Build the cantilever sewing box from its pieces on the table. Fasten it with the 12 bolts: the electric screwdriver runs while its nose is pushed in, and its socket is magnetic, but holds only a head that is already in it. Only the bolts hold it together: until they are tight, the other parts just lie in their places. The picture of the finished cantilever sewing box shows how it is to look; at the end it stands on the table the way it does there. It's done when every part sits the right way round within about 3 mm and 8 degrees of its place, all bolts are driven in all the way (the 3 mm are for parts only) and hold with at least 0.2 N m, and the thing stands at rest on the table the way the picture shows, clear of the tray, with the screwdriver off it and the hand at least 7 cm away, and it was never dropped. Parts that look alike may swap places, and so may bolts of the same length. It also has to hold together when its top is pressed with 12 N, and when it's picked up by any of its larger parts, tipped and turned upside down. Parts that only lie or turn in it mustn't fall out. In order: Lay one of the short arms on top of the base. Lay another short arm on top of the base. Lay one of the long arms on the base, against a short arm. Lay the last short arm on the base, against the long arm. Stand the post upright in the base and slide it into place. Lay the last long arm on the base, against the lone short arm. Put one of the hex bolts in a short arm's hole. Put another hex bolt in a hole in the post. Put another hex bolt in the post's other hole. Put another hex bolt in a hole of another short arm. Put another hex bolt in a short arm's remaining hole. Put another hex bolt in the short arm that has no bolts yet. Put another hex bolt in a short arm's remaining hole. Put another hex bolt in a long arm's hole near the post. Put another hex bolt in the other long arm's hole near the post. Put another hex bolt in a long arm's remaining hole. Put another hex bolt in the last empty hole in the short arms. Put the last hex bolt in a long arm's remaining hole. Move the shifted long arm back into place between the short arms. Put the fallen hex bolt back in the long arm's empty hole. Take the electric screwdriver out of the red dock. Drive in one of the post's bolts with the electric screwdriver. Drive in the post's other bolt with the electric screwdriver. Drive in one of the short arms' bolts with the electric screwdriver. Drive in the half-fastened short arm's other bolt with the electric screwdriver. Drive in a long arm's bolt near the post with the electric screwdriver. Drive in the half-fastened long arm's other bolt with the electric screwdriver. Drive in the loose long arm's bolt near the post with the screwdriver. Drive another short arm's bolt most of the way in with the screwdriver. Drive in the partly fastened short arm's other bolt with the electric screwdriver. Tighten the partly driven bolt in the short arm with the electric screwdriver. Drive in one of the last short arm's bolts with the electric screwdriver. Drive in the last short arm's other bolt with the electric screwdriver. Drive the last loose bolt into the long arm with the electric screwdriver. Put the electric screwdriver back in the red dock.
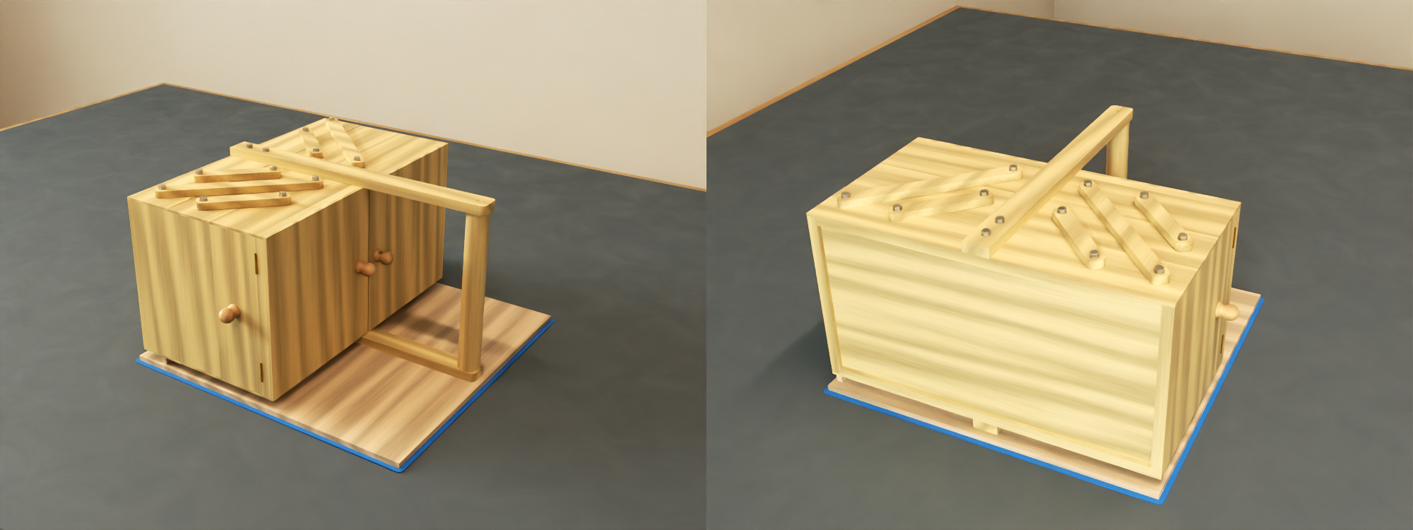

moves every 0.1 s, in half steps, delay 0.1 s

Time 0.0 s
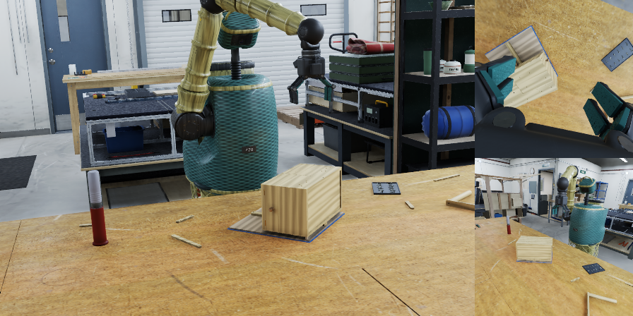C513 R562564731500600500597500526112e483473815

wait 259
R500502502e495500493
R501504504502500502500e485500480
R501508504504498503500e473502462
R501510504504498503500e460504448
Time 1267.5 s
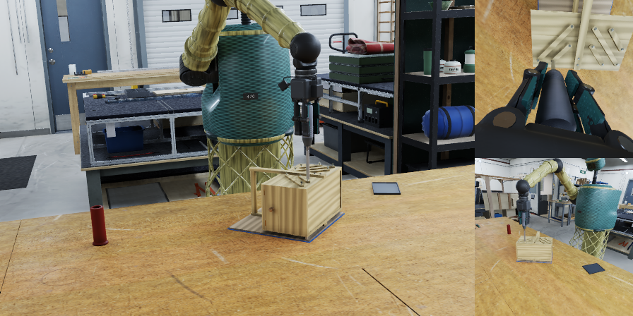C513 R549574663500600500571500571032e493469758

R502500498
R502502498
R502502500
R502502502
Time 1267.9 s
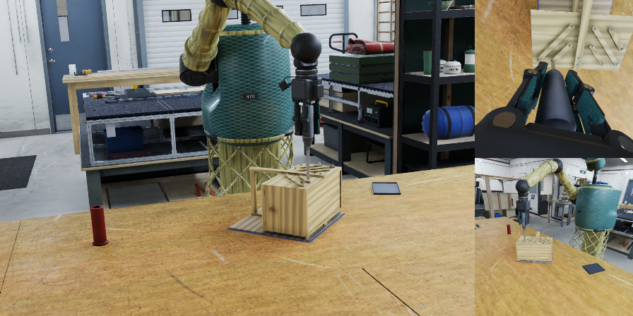C513 R549574662500600501571499571032e494469758

R500502502
hold
R498500500
hold
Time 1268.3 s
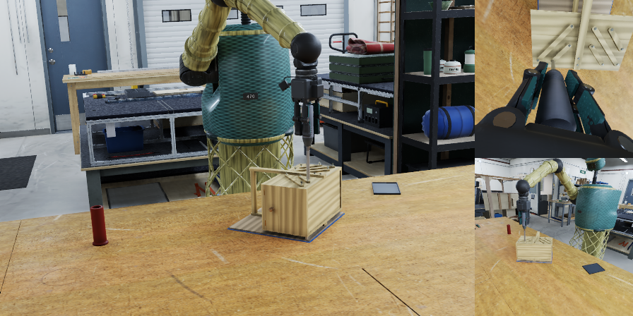C513 R549574663500600501571500571032e493469758

R500500500
hold
hold
hold
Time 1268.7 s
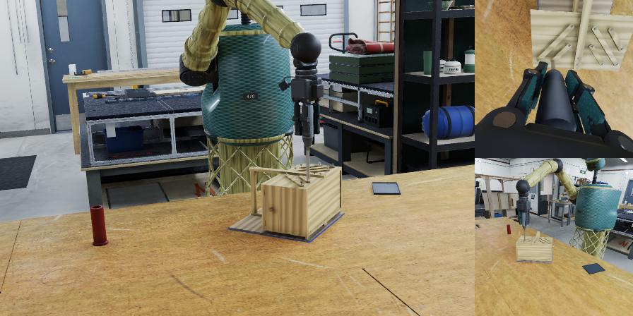C513 R549574663500600501571500571032e493469758

Re517496508
hold
hold
hold
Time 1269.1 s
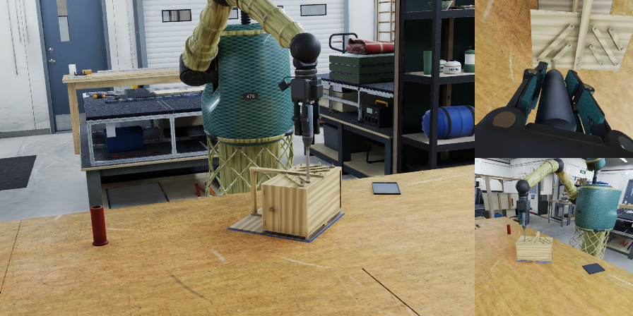C513 R549574663500600501571500571032e495469759

hold
hold
R500504500
R500506500
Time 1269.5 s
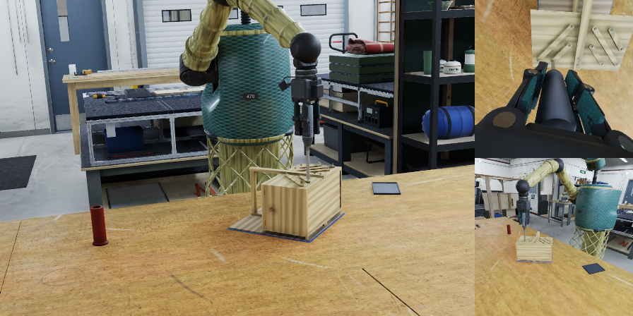C513 R549574663500600501571500571032e495469759

R500508500
hold
R500508500
hold
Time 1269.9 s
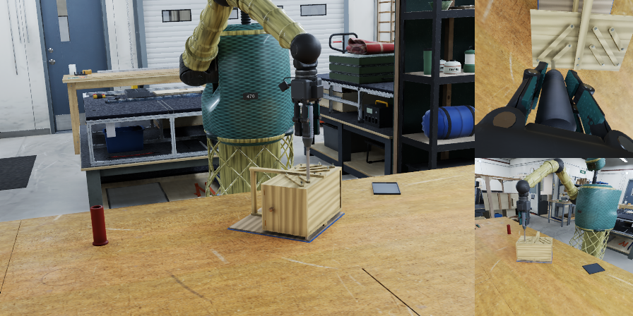C513 R549575663500600501571500571032e495469759

R500508500
hold
R500508498
R500508498
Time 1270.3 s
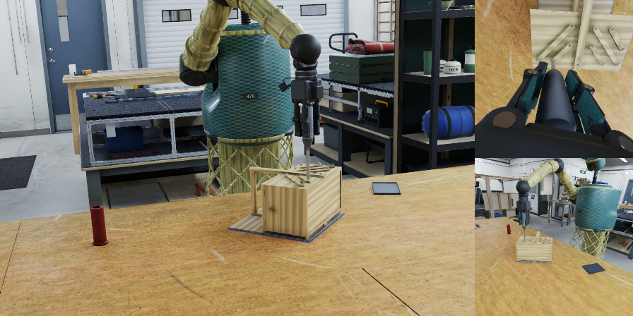C513 R549575663500600500571500571032e495469759

R500510500
hold
hold
hold
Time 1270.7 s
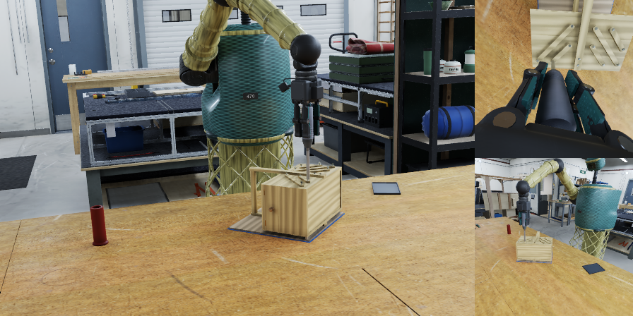C513 R549575663500600500571500571032e495469759

hold
R500510498
hold
hold
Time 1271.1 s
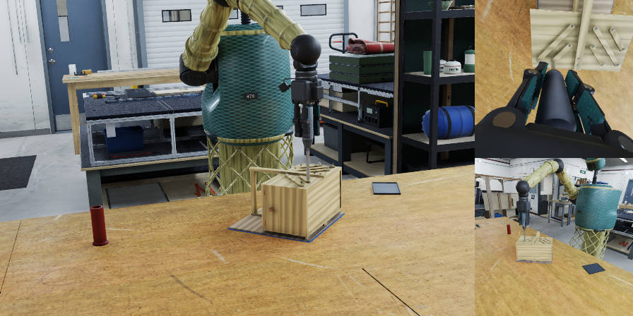C513 R549576663500600501571499571032e495469758

hold
R500510500
hold
hold
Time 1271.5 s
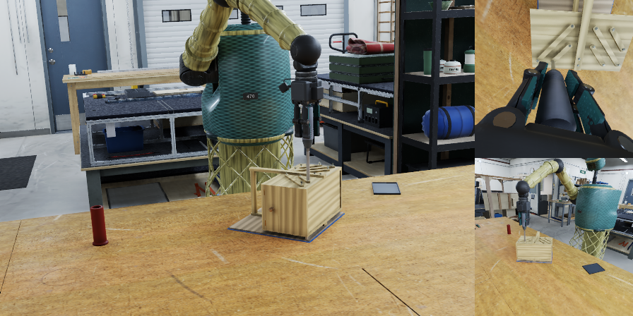C513 R549576663500600501571500571032e495469758

hold
hold
R500510500
hold
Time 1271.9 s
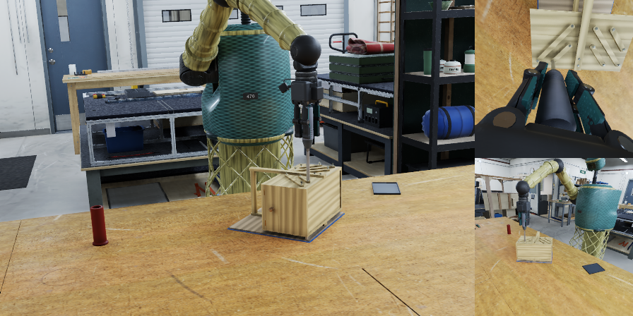C513 R549576663500600501571500571032e495469758

hold
hold
R500510500
hold
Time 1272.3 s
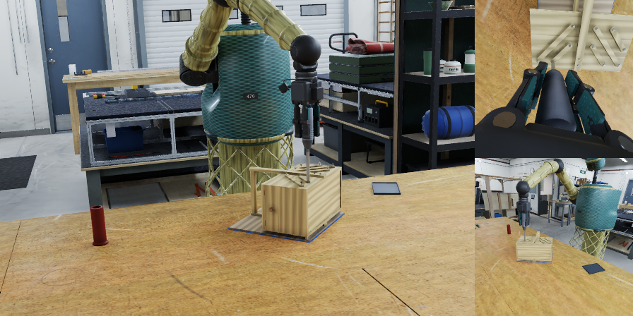C513 R549576663500600501571500571032e495469758

hold
hold
R500510498
hold
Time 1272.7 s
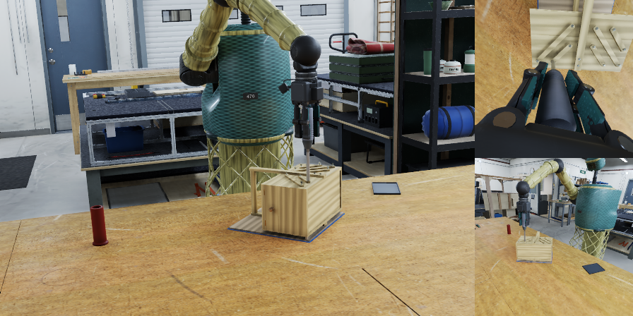C513 R549576663500600500571500571032e496469758

hold
R500510500
hold
hold
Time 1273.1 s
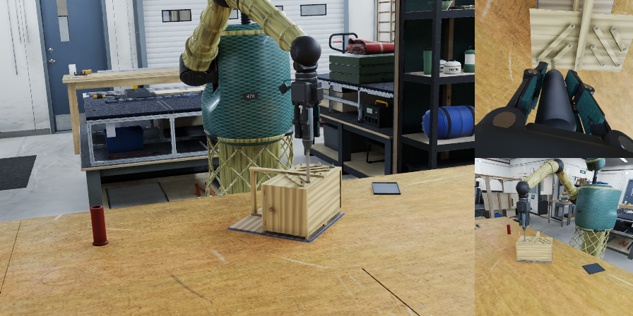C513 R549577663500600501571500571032e496470758

hold
R500510500
hold
hold
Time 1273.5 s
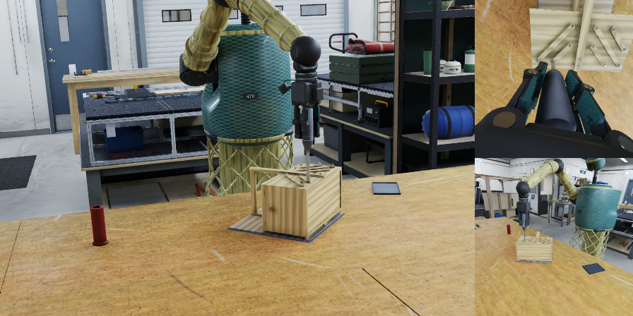C513 R549577663500600500571500571032e496470758

hold
hold
R502510500
hold
